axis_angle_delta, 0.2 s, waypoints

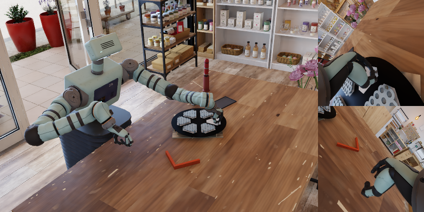R 504 -260 147, 0 0 -100, 98 18 0, 18, tips 14 18 91, 14 60 92, 5 36 62. L 695 287 38, 0 -3 -100, -10 -99 3, 0, tips 15 -33 91, 16 -47 92, 6 -37 54. Base. Camera 1402 -1101 1007, -55 68 -48, 80 59 -7

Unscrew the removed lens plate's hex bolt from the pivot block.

right position: 0.0 0.0 0.1; gripper: 1.8; thumb: 0.0 0.0 0.0; index: 0.0 0.0 0.0; middle: 0.0 0.0 -0.1
left position: 0.0 0.1 -0.1; rotation: -0.42 -0.05 -0.90 0.5; gripper: 0.7; thumb: 0.0 0.7 0.0; index: -0.1 -0.7 0.0; middle: 0.0 0.1 0.5
base: 0.0 0.0 0.0
